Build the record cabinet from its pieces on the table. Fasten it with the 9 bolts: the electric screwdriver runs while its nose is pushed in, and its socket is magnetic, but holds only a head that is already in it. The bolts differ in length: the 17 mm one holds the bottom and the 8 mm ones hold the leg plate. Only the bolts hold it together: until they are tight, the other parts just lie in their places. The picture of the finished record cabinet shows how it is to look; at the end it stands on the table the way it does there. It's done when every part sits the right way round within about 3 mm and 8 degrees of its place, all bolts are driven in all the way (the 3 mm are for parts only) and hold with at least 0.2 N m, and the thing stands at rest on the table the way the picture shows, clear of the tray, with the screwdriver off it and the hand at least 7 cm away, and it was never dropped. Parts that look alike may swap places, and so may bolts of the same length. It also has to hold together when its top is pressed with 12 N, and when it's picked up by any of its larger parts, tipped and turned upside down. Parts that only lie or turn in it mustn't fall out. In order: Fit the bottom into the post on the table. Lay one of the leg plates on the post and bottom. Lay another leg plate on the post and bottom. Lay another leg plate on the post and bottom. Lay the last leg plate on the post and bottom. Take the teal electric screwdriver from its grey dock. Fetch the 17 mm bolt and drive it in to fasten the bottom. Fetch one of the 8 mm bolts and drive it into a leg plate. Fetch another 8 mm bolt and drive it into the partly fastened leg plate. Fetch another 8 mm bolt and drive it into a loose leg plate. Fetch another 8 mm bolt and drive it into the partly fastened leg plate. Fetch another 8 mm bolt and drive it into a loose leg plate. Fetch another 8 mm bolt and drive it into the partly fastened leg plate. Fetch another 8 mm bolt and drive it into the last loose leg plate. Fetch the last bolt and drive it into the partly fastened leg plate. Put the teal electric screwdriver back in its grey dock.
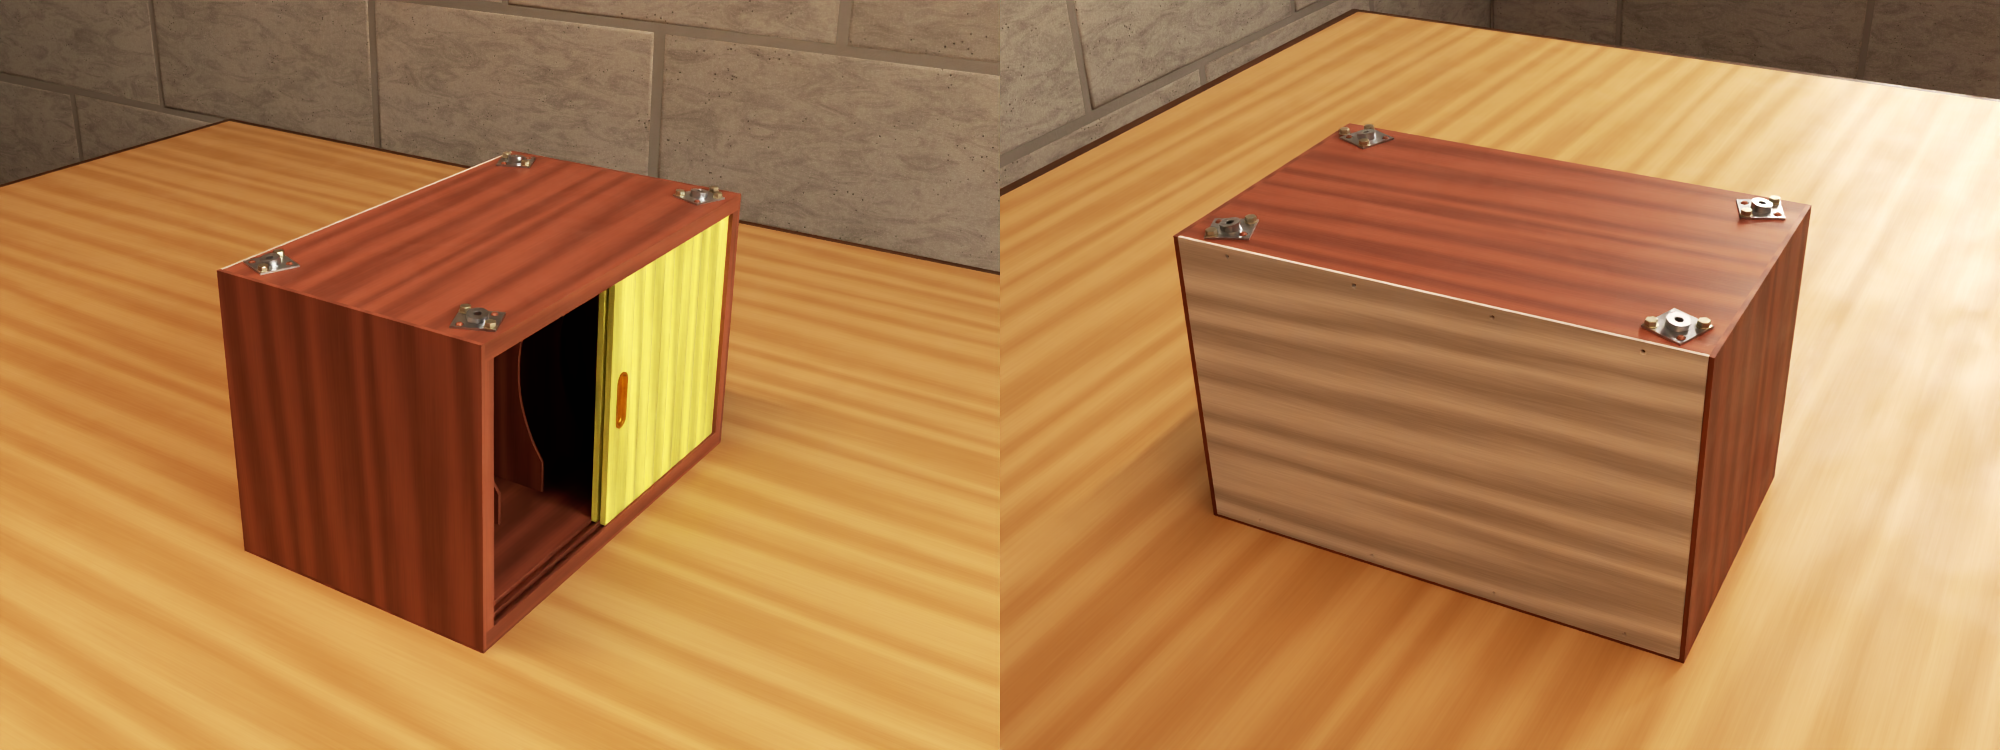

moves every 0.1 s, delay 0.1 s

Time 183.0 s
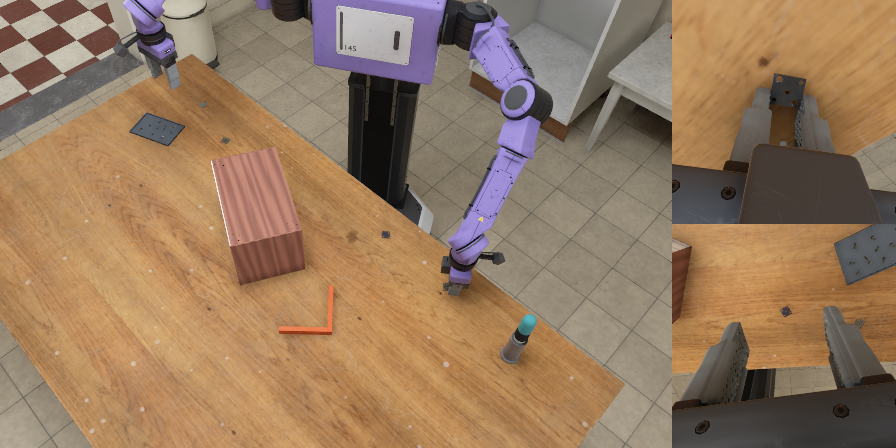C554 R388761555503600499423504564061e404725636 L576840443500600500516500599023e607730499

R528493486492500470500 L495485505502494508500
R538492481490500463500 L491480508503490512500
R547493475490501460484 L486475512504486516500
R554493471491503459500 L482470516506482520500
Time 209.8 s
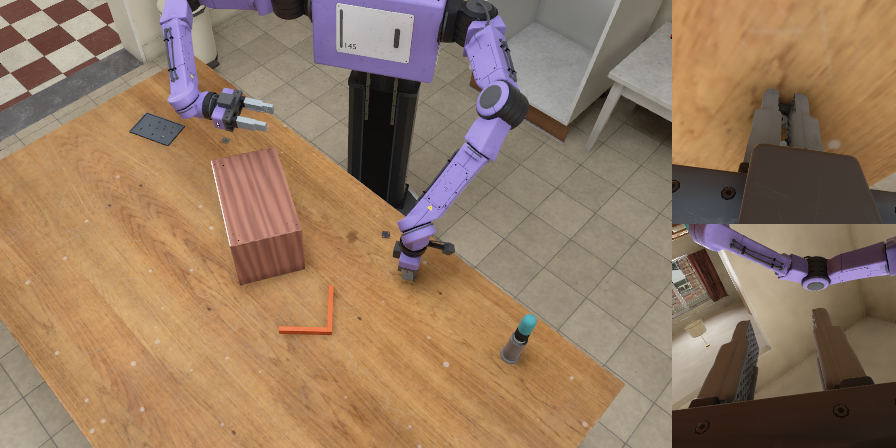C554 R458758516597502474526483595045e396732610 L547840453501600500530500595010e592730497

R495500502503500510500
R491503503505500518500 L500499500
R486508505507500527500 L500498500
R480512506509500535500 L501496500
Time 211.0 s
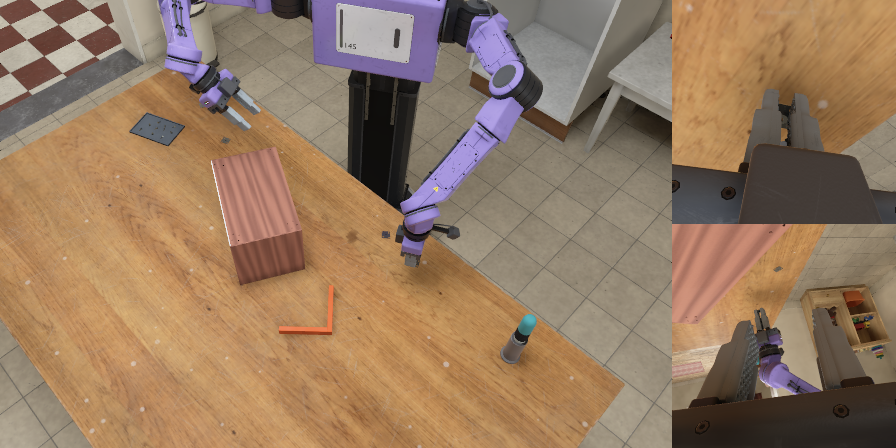C554 R447763519566573482538488592045e396728612 L547818453500600500530500595010e598715499

L500437500
L499437501e513469513
L499438501
L500441501
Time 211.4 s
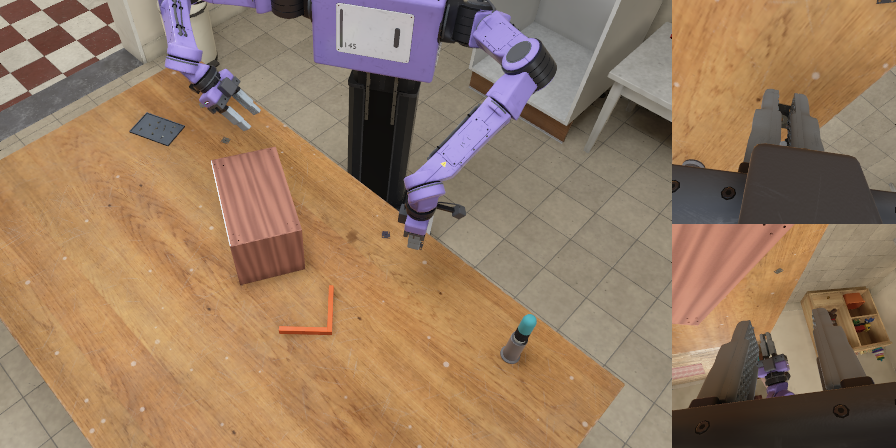C554 R447763520566573482538488592045e396728612 L547798454500600499530501595010e603704503

L500446500
L500459500
L500472500
hold
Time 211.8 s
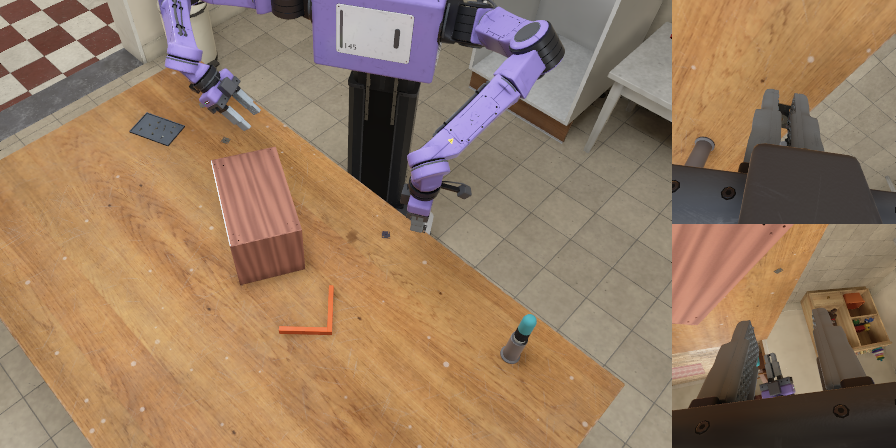C554 R447763520566573482538488592045e396728612 L547783454500600499530501595010e605697506

hold
R500500500 L500498500
hold
hold
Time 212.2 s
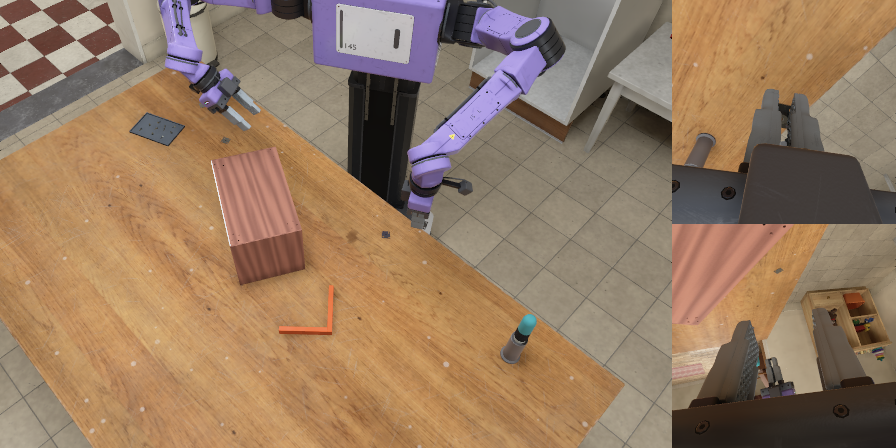C554 R447763519566573482538488592045e396728612 L547782454500600500530500595010e605696507

hold
R499500501 L500500500 B500500497
R497500503500501500500 L495500499500501500500 B500500486
R491500510500503500500 L484500498500503500500 B500500470
R484500518500506500500 L469500499500506500500e478506492 B500500453
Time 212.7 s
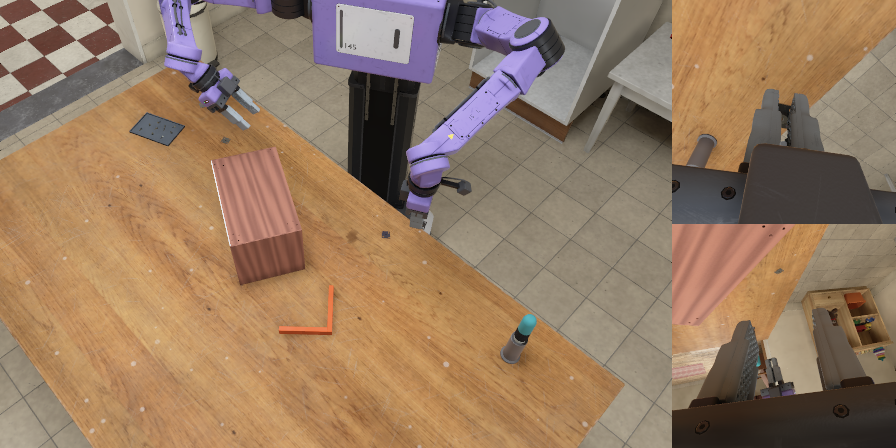C554 R446763521566573481539488591045e396728614 L545782453500600500531500595010e603696506

R478500526500507500500 L458499501500508500500 B500500440
R478500529500508500500 L455499504500508500500 B500500431
R483500526500507500500 L462499505500507500500 B500500428
R491500519500505500500 L474500505499505500500 B500500429
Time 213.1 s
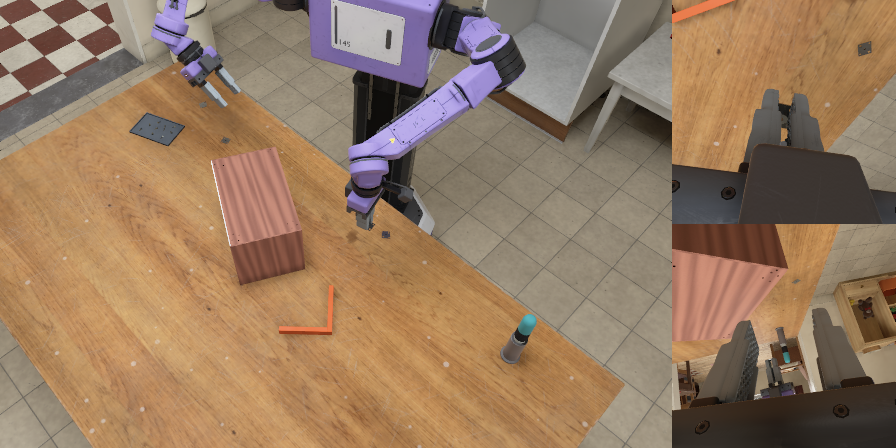C554 R429763543560573466559488580045e404728645 L510782454500600500552500585010e578698494

L488500503 B500500435
R502499499500499500500 L502500499500500501500 B500500445
R505500488500497500500 L515500494500497501500 B500500459
R508500478500494500500 L527500489500495500500 B500500475
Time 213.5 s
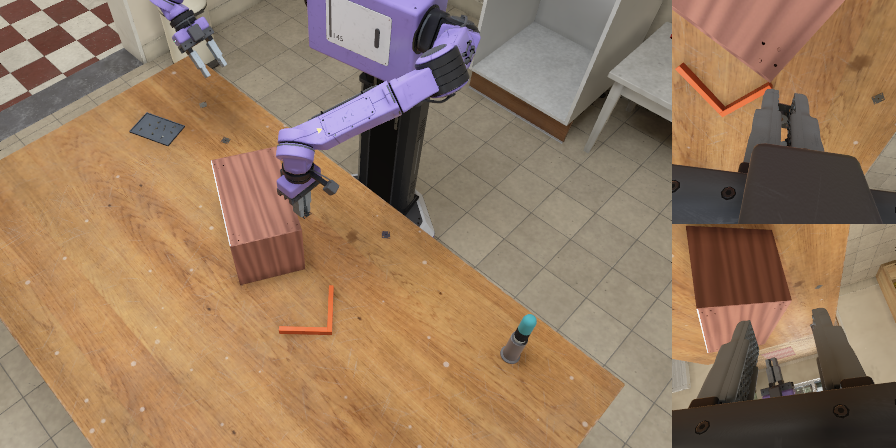C554 R417763570550573453577489563045e419728675 L475781464500600500571500570010e550699488

R510500470501493500500 L537501485500493500500e532496493
R511499467501492500500 L540500484500492500500
R511499470500493500500 L537501486501492500500
R508500479500495500500 L526500491
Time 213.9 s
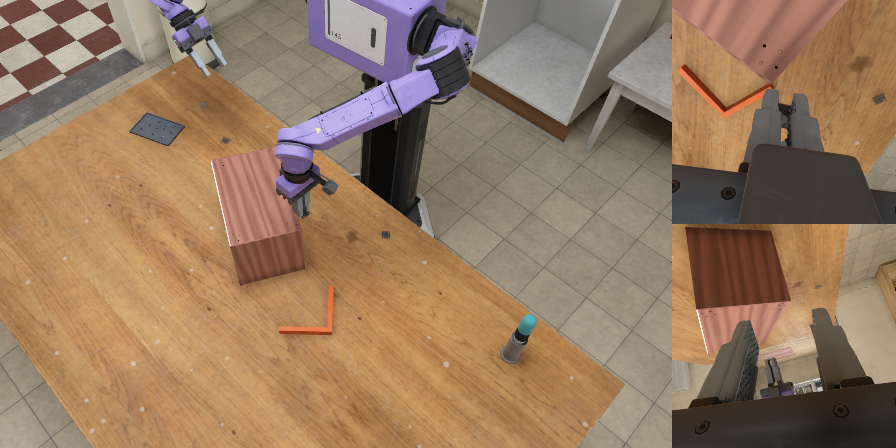C554 R419763564552573456573488567045e413728668 L482782461500600499568500573010e558697485

R504500489 L515500496500497500500
hold
hold
hold
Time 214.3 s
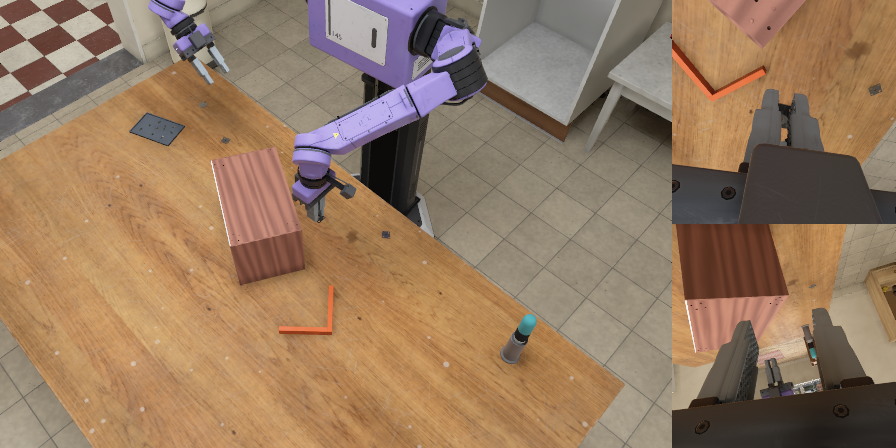C554 R421763560554573458571488570045e411728665 L487782459500600500565500576010e562697485

hold
hold
hold
hold
